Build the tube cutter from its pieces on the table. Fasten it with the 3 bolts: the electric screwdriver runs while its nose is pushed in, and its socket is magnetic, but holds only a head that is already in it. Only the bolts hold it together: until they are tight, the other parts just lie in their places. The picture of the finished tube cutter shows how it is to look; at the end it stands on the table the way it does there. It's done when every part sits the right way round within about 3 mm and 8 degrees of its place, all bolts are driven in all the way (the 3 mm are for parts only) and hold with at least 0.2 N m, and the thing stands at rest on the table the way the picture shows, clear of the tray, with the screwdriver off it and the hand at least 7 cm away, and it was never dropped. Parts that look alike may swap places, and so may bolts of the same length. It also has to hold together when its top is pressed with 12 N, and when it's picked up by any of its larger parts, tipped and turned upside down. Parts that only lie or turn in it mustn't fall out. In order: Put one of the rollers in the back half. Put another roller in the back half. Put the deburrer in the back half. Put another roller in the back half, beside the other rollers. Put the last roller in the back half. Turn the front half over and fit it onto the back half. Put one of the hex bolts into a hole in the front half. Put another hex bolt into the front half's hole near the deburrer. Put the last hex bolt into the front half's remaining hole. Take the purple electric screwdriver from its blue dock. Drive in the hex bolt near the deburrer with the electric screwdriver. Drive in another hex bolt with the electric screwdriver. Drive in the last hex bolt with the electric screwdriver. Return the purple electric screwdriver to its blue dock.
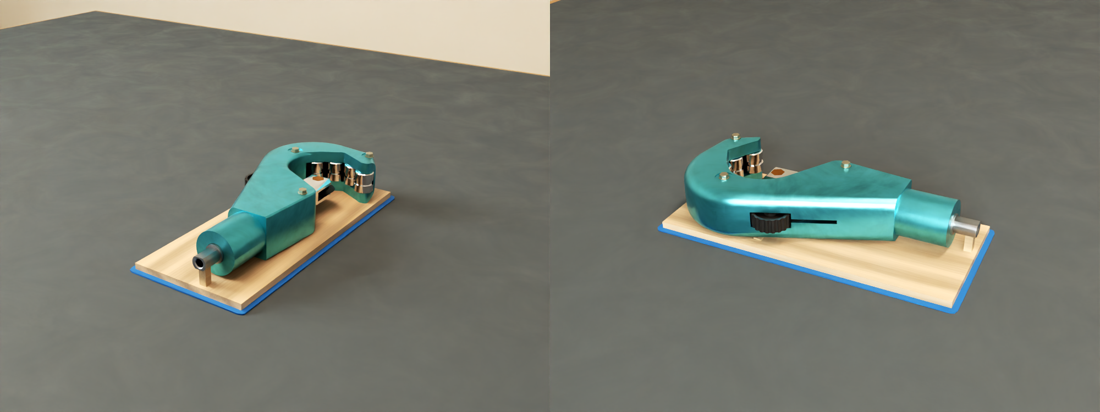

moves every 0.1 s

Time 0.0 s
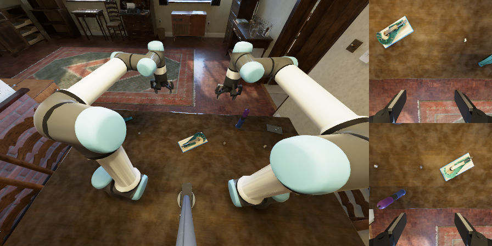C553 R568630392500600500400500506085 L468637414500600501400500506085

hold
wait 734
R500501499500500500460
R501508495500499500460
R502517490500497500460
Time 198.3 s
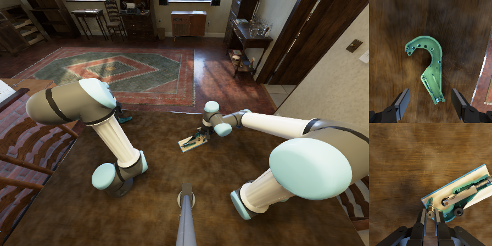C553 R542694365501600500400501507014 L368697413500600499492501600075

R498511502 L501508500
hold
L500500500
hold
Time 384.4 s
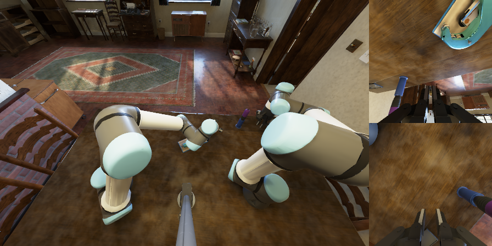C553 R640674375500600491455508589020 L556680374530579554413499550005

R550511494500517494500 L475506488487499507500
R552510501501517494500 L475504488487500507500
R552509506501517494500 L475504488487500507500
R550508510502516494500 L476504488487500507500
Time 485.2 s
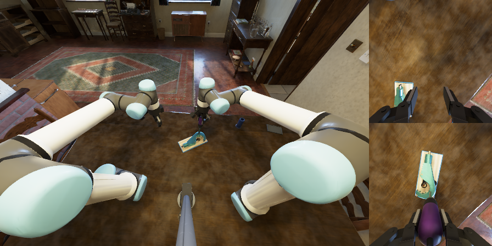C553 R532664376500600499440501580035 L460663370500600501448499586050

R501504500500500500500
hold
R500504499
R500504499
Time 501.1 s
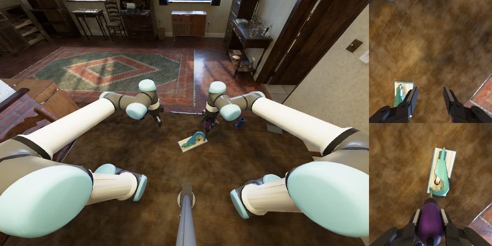C553 R544664367501600499440501580035 L460663370500600501448499586050

hold
hold
hold
hold
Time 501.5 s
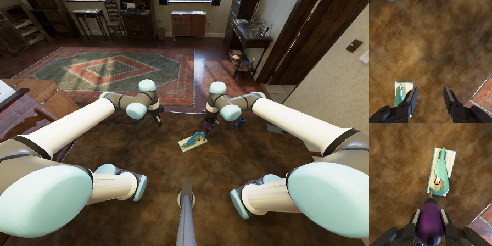C553 R544664367500600499440501580035 L460663370500600501448499586050

R500504500
hold
hold
hold
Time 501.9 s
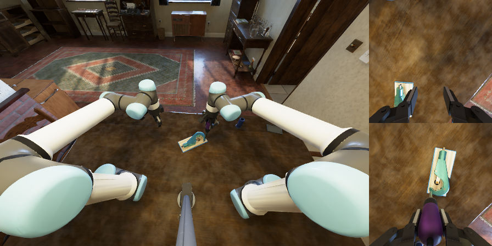C553 R544664367500600499440501580035 L460663370500600501448499586050

hold
hold
hold
hold
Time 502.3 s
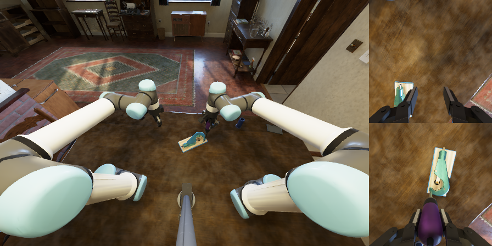C553 R544664367500600499440501580035 L460663370500600501448499586050

hold
hold
R500504500
hold
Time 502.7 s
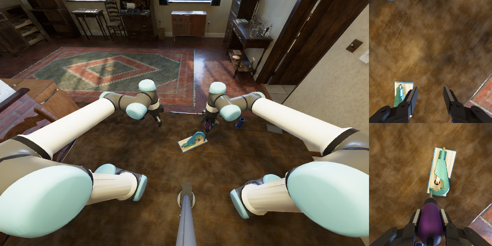C553 R544665367500600499440501580035 L460663370500600501448499586050

hold
hold
hold
hold
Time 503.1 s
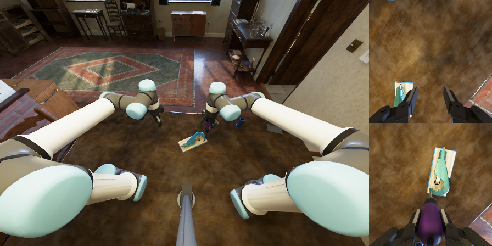C553 R544665367500600499440501580035 L460663370500600501448499586050

hold
hold
R500504499
hold
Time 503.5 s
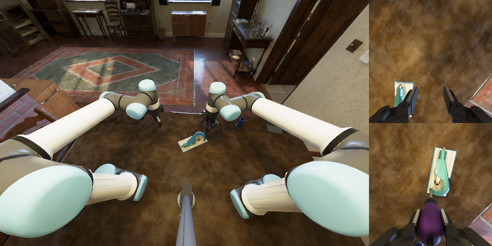C553 R544665367501600499440501580035 L460663370500600501448499586050

hold
hold
R501504500
hold
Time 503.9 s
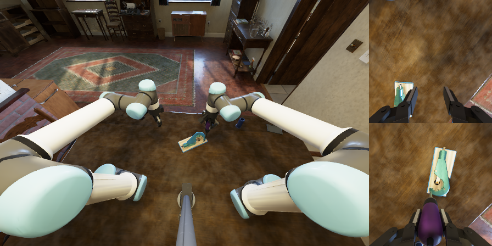C553 R544665367500600499440501580035 L460663370500600501448499586050

hold
hold
hold
hold
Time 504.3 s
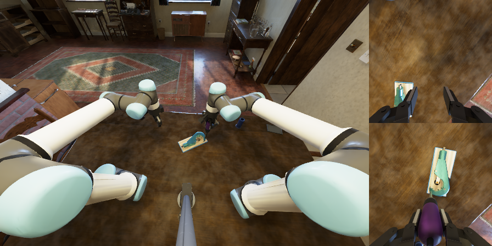C553 R544665367500600499440501580035 L460663370500600501448499586050

hold
hold
R500504500
hold
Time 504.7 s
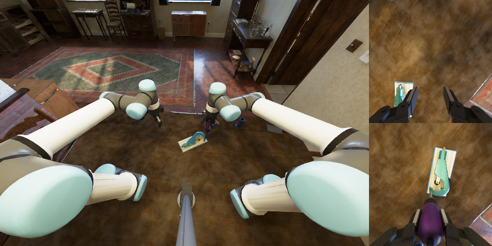C553 R544665367500600498440501580035 L460663370500600501448499586050

hold
hold
hold
hold
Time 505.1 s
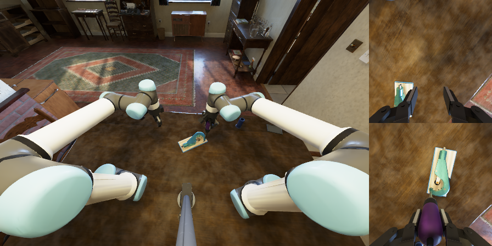C553 R544665367500600498440502580035 L460663370500600501448499586050

hold
hold
hold
hold
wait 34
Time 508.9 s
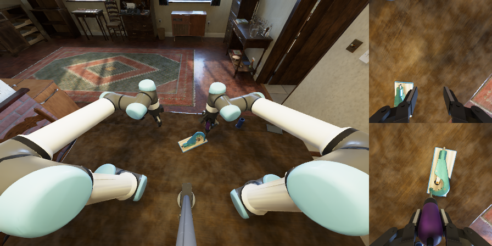C553 R544665367500600498440502580035 L460663370500600501448499586050

hold
hold
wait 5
R500498500
R501492500
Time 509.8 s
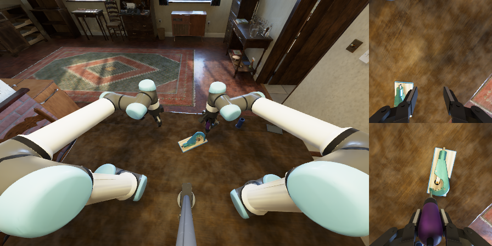C553 R544664367500600498440502580035 L460663370500600501448499586050

R501485500
R503476501
R516476507
R532482515
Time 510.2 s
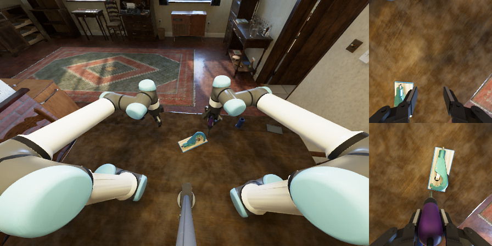C553 R549656369500600499440501580035 L460663370500600501448499586050

R543486520
R547489523
R549491524
R549492522
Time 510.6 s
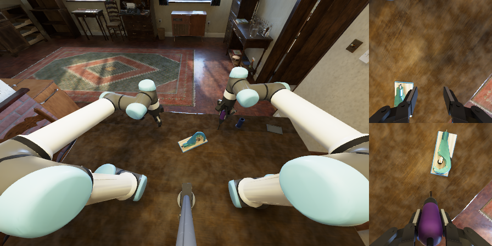C553 R567652378500600499440501580035 L460663370500600501448499586050

R549490522
R550488523
R549487523
R550488523
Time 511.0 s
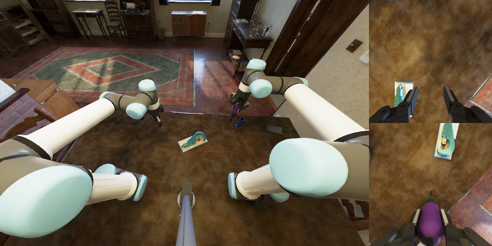C553 R592646389500600499440501580035 L460663370500600501448499586050

R547489523
R544491523
R541497521
R540502518
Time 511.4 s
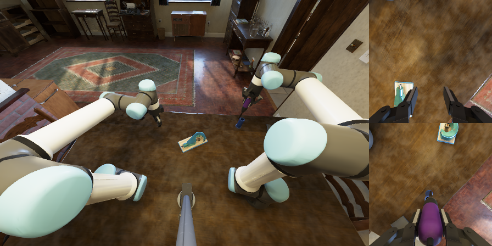C553 R611644399500600499440501580035 L460663370500600501448499586050

R532507513
R522509509
R512506505
hold
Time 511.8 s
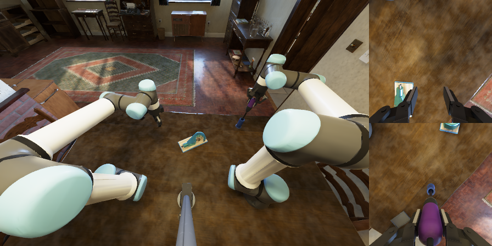C553 R620647402500600499440501580035 L460663370500600501448499586050

hold
hold
hold
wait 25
R500502500
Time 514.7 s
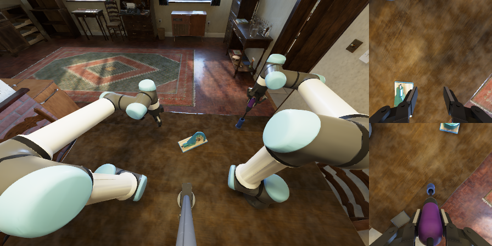C553 R620647402500600499440501580035 L460663370500600501448499586050

R500509499
R500518499
R500527499
R501532500
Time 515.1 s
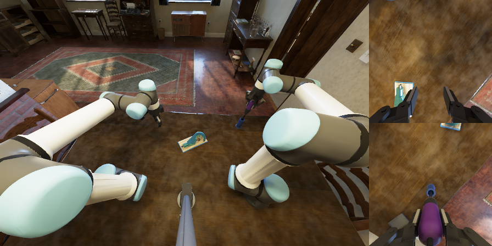C553 R620655402500600499440501580035 L460663370500600501448499586050

R501533499
R500530498
R499524498
R499517499
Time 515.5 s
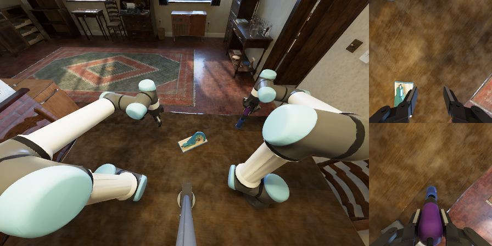C553 R620669401500600499440501580035 L460663370500600501448499586050

R500509500
R500505501
R500504501
R500503501
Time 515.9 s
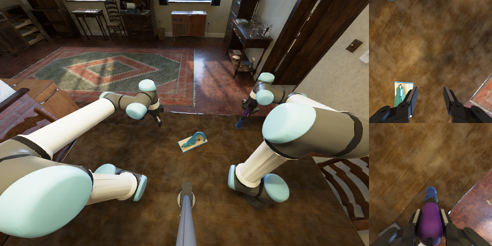C553 R620672402500600499440501580035 L460663370500600501448499586050

R501501500
hold
R500499499500500499500
hold
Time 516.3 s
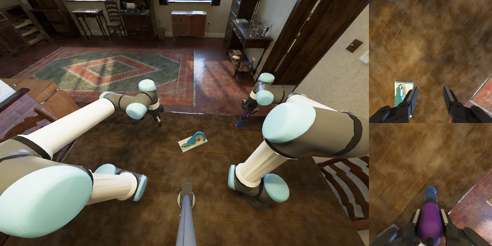C553 R620673402500600500440500580035 L460663370500600501448499586050

hold
hold
R501500500
hold
hold
